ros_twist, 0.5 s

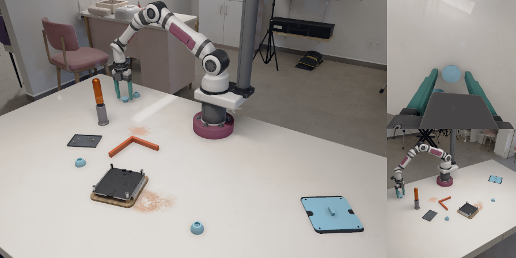R 18 -482 787, 0 0 -100, 30 -95 0, 54. Camera 973 529 1455, -71 -46 -53, -54 84 0

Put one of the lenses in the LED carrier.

twist: {linear: {x: 0.000, y: 0.000, z: -0.009}, angular: {x: 0.00, y: 0.00, z: 0.00}}
gripper: {position: 0.032}
